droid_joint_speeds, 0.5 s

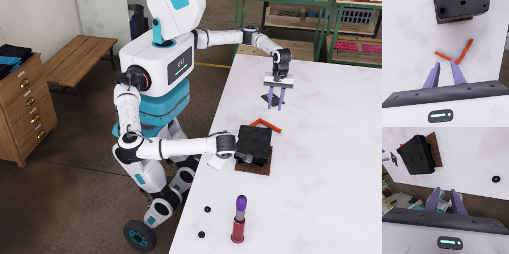R joints 76 54 -71 83 -61 97 -145, 442 -228 923, -29 54 -79, -15 -84 -52, 34. L joints 85 47 -80 92 -93 96 -29, 501 252 891, 0 -1 -100, -96 -27 0, 34. Torso joints 310. Base. Camera 853 -1211 1883, -38 70 -61, 88 48 0

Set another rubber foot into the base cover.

[-0.06, 0.25, -0.21, 0.45, -0.91, -0.25, 0.12, 0.70, -0.06, 0.25, 0.01, 0.04, -0.02, -0.05, -0.22, 0.73, 0.000, 0.000, 0.000, 0.000]
